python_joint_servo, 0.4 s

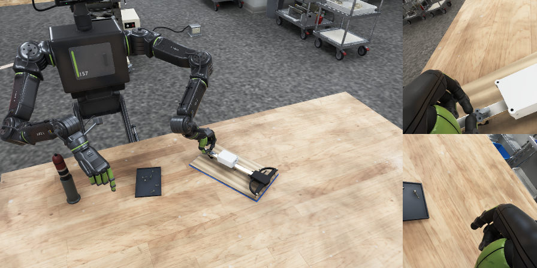R joints 53 22 -45 91 42 -77 15, 577 -72 101, 3 0 -100, 86 50 2, 57, tips 15 -2 125, 15 96 126, 6 43 74, -10 41 66, -22 39 59. L joints 85 38 -109 80 71 -104 172, 502 359 34, 16 15 -98, 56 -83 -4, 0, tips 18 -37 106, 19 -54 108, 7 -44 65, -10 -42 58, -21 -41 52. Torso joints 357. Base. Camera 1400 -60 907, -72 31 -62, 38 92 1
right.servo_j([0.924, 0.381, -0.784, 1.581, 0.727, -1.352, 0.258])
right.gripper.move(0.057)
right.move_thumb(0.015, -0.002, 0.125)
right.move_index(0.015, 0.096, 0.126)
right.move_middle(0.006, 0.043, 0.074)
right.move_ring(-0.010, 0.041, 0.066)
right.move_little(-0.022, 0.039, 0.059)
left.servo_j([1.490, 0.671, -1.896, 1.391, 1.237, -1.821, 2.994])
left.gripper.move(0.000)
left.move_thumb(0.018, -0.037, 0.106)
left.move_index(0.019, -0.054, 0.108)
left.move_middle(0.007, -0.044, 0.065)
left.move_ring(-0.010, -0.042, 0.058)
left.move_little(-0.021, -0.041, 0.052)
torso.move(0.357)
base.move(0.000, 0.000, 0.000)

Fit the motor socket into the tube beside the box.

right.servo_j([0.918, 0.382, -0.786, 1.579, 0.724, -1.344, 0.256])
right.move_middle(0.006, 0.044, 0.074)
left.servo_j([1.443, 0.669, -1.848, 1.390, 1.179, -1.844, 3.014])
left.move_thumb(0.019, -0.040, 0.104)
left.move_index(0.019, -0.051, 0.106)
left.move_ring(-0.010, -0.041, 0.058)
left.move_little(-0.021, -0.041, 0.053)
torso.move(0.360)
